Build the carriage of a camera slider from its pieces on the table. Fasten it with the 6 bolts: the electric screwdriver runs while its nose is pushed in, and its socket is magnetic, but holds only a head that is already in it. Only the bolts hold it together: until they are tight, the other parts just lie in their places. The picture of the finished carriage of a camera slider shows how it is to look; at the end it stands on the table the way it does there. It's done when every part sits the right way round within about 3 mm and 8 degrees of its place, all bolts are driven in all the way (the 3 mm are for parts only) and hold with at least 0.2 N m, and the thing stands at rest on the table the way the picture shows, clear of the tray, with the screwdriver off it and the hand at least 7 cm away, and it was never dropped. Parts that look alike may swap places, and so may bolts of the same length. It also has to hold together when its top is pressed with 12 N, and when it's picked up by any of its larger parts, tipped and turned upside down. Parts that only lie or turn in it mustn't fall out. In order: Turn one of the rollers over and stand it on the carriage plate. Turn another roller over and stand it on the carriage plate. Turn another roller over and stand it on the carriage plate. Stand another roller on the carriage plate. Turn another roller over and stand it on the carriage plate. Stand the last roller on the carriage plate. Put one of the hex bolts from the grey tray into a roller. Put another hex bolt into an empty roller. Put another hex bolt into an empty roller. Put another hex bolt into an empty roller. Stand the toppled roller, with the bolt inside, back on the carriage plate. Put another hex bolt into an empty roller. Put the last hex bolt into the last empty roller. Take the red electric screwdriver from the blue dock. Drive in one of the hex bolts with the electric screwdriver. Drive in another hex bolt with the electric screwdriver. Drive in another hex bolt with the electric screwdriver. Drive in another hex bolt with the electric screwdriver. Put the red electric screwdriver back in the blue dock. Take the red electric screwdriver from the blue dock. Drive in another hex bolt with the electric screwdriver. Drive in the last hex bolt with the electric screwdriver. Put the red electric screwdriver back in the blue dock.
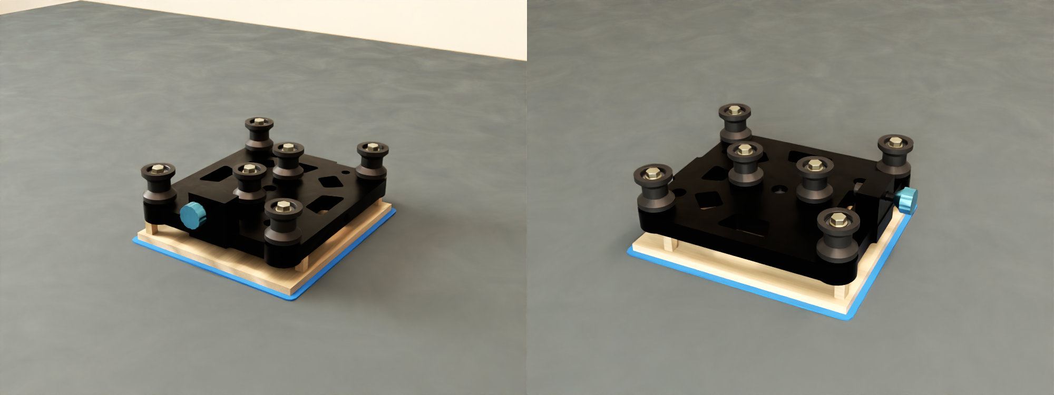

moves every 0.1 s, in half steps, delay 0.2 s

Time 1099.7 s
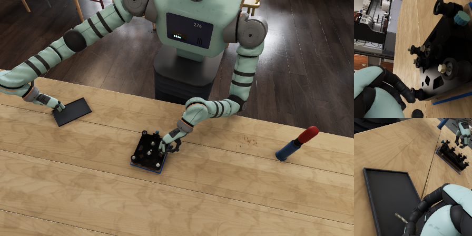C557 R388691379504599512595500468000t515534590i516546591m505537555e407641435 L509681327502586450592517534005t514473590i515447591m505464562e585680392

R536474493490490502500 L472476525491512524500
R552474489488486503500 L463472531490514528500
R567476484484482503500 L461472530491516530500
R576478480481480502500 L465474526493514529500
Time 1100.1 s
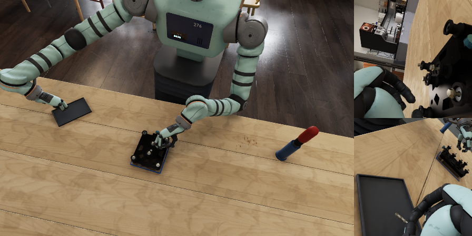C557 R392688378502600509596501472000t515534590i516546591m505537555e406642439 L504678330490584447591529528005t514473590i515447591m505464562e586681393

R580480479481478502500 L476480519496510521500
R584480477478478500500 L486486513498506512500
R585480479478476499500 L494492507499504507500
R583482480478476499500
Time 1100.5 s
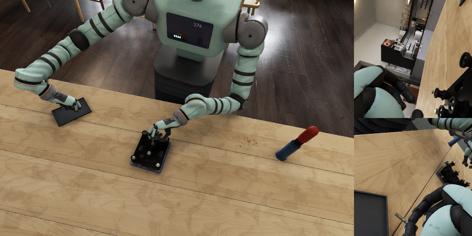C557 R409683372498600494599501489000t515534590i516546591m505537555e407647443 L495672335468577445586548518005t514473590i515447591m505464562e587681396

R582482478478478499500
R580482479477478497500e528532484
R576482480476482495500
R573484482472486497500
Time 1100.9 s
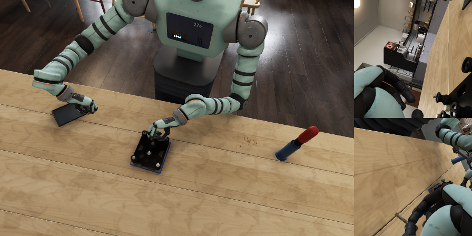C557 R425680368500598479600501504000t515534590i516546591m505537555e411652443 L495672336466576445585550516005t514473590i515447591m505464562e588682396

R567486484470488496500 L501496502
R561486485469490494500e545546498
R559488486466492493500i500498499
R559490486466494493500
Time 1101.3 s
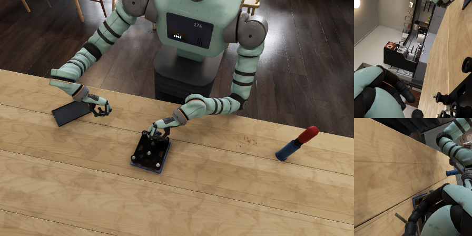C557 R443676362507590458599500517000t515534590i516546591m505537555e418660442 L495672336466576445585550516005t514473590i515447591m505464562e588682396

R557490486466496493500
R557490486466494491500
R557488486466494491500
R555488487466496493500t500502499e570540501
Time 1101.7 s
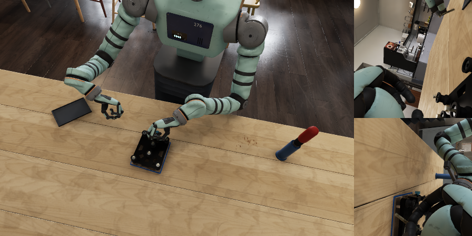C557 R454674359513578439598500521000t515534590i516546591m505537555e429671443 L495672336466576445585550516005t514473590i515447591m505464562e588681396

R554490488468496492500
R552490489470494491500
R547490488471496493500
R545492489473496492500e544516507
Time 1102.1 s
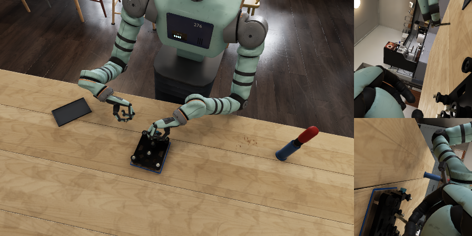C557 R467672355522557421597499525000t515534590i516546591m505537555e443679443 L495672336466576445585550516005t514473590i515447591m505464562e588682396

R544494490475496491500e529510512
R542494491475496493500e523508512
R540498492477496492500e518506512
R534504492480496493500e511506511
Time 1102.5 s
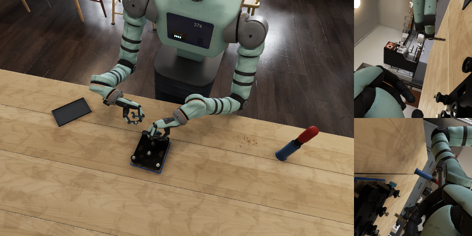C557 R477670352527539412596499529000t515534590i516546591m505537555e453683445 L495672336466576445585550516005t514473590i515447591m505464562e588682396

R526508495485498496500e507504510
R514516498490498498500
R507518501e498502510
R503518501e489500509
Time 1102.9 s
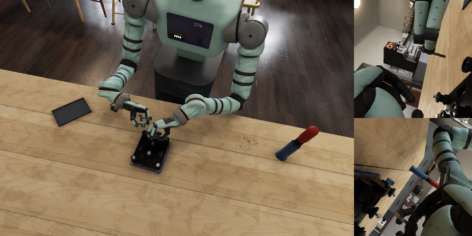C557 R484671350530526408595499531000t515534590i516546591m505537555e456684448 L495672336466576445585550516005t514473590i515447591m505464562e588682396

R501512502
R501506502e486498504
R501502502
hold
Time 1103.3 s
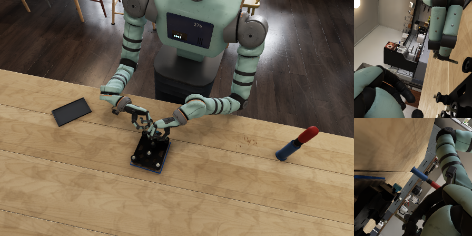C557 R484675350531525408595499532000t515534590i516546591m505537555e455684450 L495672336466576445585550516005t514473590i515447591m505464562e588681396

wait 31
R501500502
R499502503t499501499
R499504503
R498504501
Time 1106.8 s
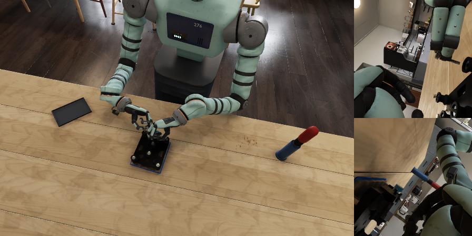C557 R484676350531525408595499532000t515534590i516546591m505537555e454684450 L495672336466576445585550516005t514473590i515447591m505464562e588682396

R500502500e490498502
R501502502
Ri500498499
hold
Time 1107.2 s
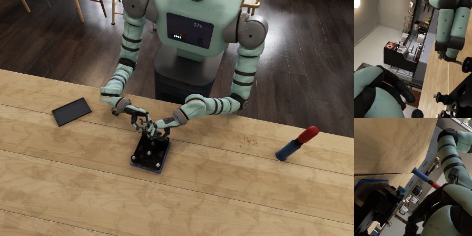C557 R484677350531525408595499532000t515534589i516545591m505537555e453684451 L495672336466576445585550516005t514473590i515447591m505464562e588682396

hold
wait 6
Rt501502500
hold
hold
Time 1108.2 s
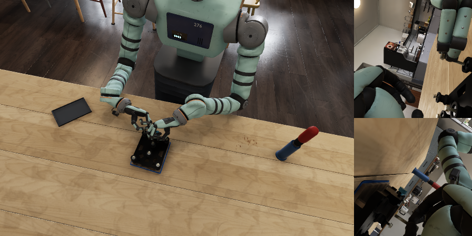C557 R484678350531525408595499532000t515534589i516545591m505537555e452684451 L495672336466576445585550516005t514473590i515447591m505464562e588682396

hold
Rt500502499i501497499
hold
hold
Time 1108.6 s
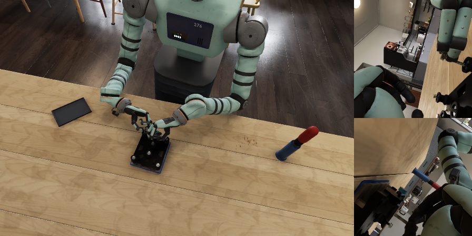C557 R484678350531525408595499532000t515534590i516546591m505537555e452684451 L495672336466576445585550516005t514473590i515447591m505464562e588682396

hold
hold
hold
hold
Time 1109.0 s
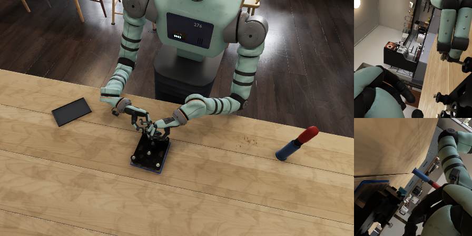C557 R484678350531525408595499532000t515534590i516545591m505537555e452684451 L495672336466576445585550516005t514473590i515447591m505464562e588682396

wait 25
Ri500497498
Rt501502499
hold
hold
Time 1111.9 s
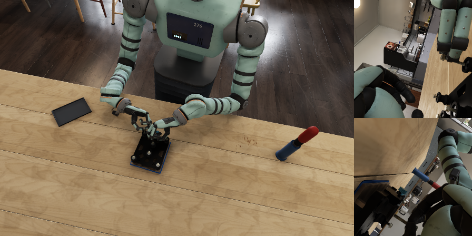C557 R484678350531525408595499532000t515534590i516545591m505537555e452684451 L495672336466576445585550516005t514473590i515447591m505464562e588682396

hold
Rt500502499
hold
hold
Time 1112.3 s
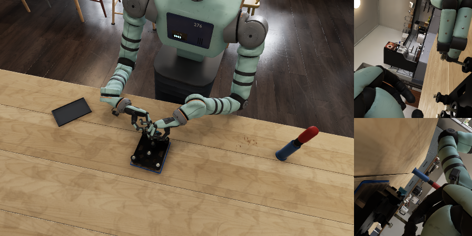C557 R484678350531525408595499532000t516534590i516545591m505537555e452684451 L495672336466576445585550516005t514473590i515447591m505464562e588682396

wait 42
R501500502
R502502504
R502502504t499502499
R501502502
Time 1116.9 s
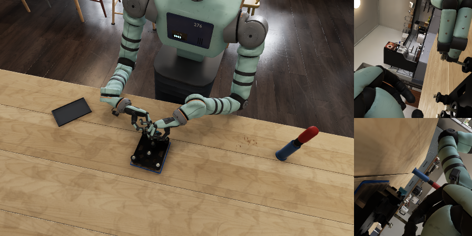C557 R484678350531525408595499532000t515534590i516545591m505537555e452684451 L495672336466576445585550516005t514473590i515447591m505464562e588682396

R500502500
Rt500502499
hold
hold
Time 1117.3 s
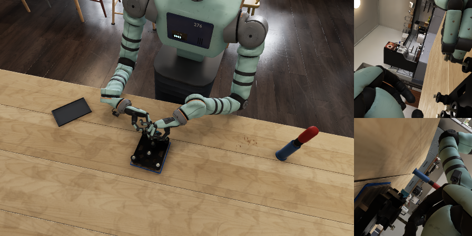C557 R484679350531525408595499532000t515534590i516545591m505537555e453684451 L495672336466576445585550516005t514473590i515447591m505464562e588682396

hold
hold
hold
hold
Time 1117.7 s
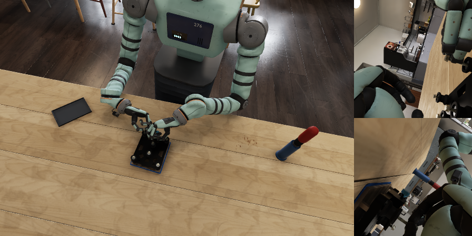C557 R484679350531525408595499532000t515534590i516545591m505537555e453684451 L495672336466576445585550516005t514473590i515447591m505464562e588682396

R501498502
R501500502
R501502502
R503504501
R503506501
R501506502
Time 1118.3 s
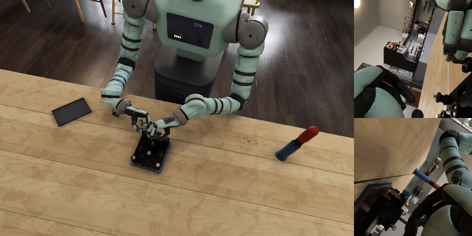C557 R484680350531525408595499532000t515534590i516545591m505537555e453684451 L495672336466576445585550516005t514473590i515447591m505464562e588682396

R501504502
hold
R500498500
hold
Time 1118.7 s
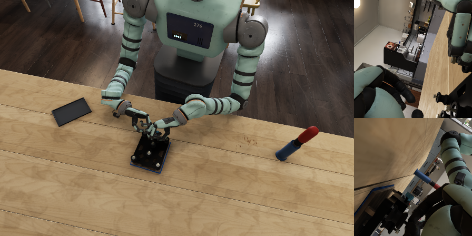C557 R484681350531525408595499532000t515534590i516545591m505537555e454684452 L495672336466576445585550516005t514473590i515447591m505464562e588682396

R501498502
hold
hold
hold
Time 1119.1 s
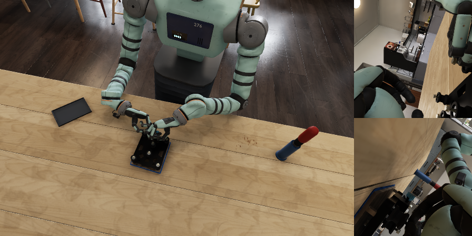C557 R484682350531525408595499532000t515534590i516545591m505537555e454684452 L495672336466576445585550516005t514473590i515447591m505464562e588682396

Rt500501500i500498499m500500501
hold
Ri500499500
Rt500499500i500501500m500500499
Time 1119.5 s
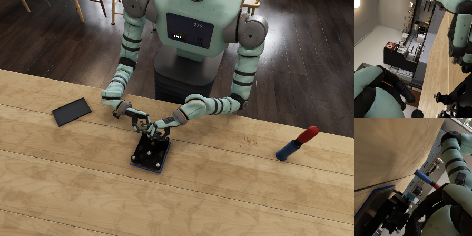C557 R484682350531525408595499532000t515534590i516545591m505537555e454684452 L495672336466576445585550516005t514473590i515447591m505464562e588682396

hold
hold
Rt500499500i500501500m500500502
Rt500497500i500503500m500501503
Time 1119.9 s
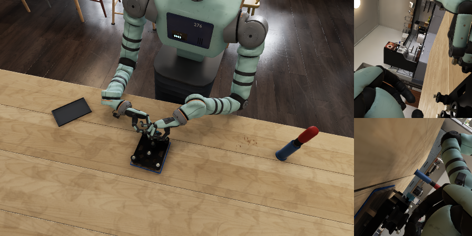C557 R484682350531525408595499532000t515533590i516546591m505537555e454684452 L495672336466576445585550516005t514473590i515447591m505464562e588682396

Rm500500503
hold
Rm500500504
Rm500500504
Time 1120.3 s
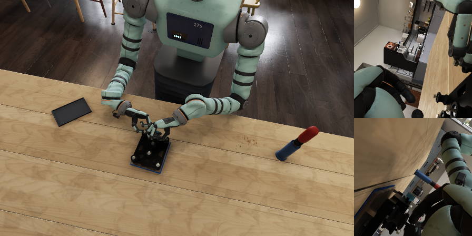C557 R484682350531525408595499532000t515531590i516548591m505537557e454684452 L495672336466576445585550516005t514473590i515447591m505464562e588682396

Rm500500504
hold
hold
Rt500498500i499502500
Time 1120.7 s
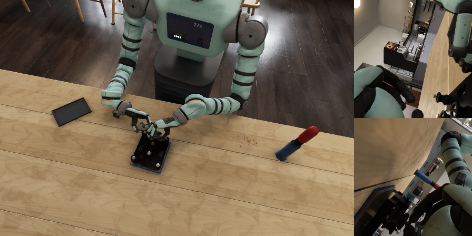C557 R484682350531525408595499532000t515530590i516549591m505537561e454684452 L495672336466576445585550516005t514473590i515447591m505464562e588682396

hold
hold
hold
Rt500498500i500502500
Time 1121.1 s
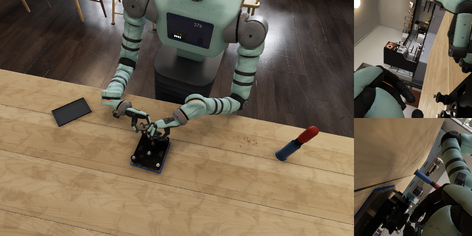C557 R484682350531525408595499532001t515529590i515550591m505537562e454684452 L495672336466576445585550516005t514473590i515447591m505464562e588682396

hold
hold
hold
hold
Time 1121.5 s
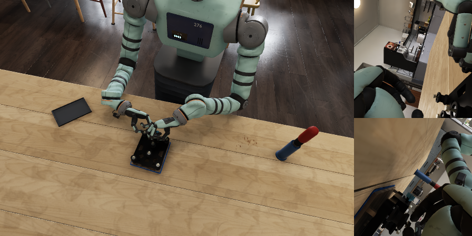C557 R484682350531525408595499532004t515527590i515552591m505537562e454684452 L495672336466576445585550516005t514473590i515447591m505464562e588682396

hold
hold
hold
hold
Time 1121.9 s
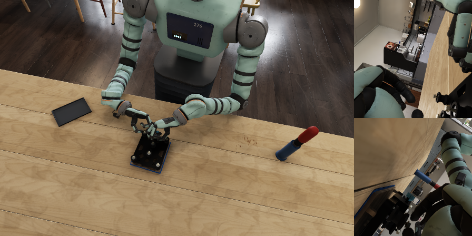C557 R484682350531525408595499532005t514527590i515553591m505537562e454684452 L495672336466576445585550516005t514473590i515447591m505464562e588682396

hold
hold
hold
hold
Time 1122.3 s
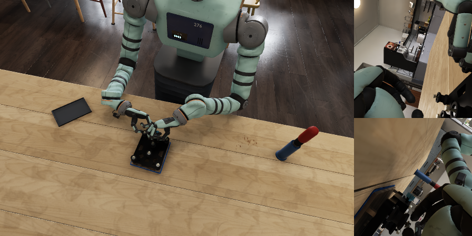C557 R484682350531525408595499532005t514527590i515553591m505537562e454684452 L495672336466576445585550516005t514473590i515447591m505464562e588682396

R501496502
R501494502
R501490502
R501486502
R501480502
R501470502
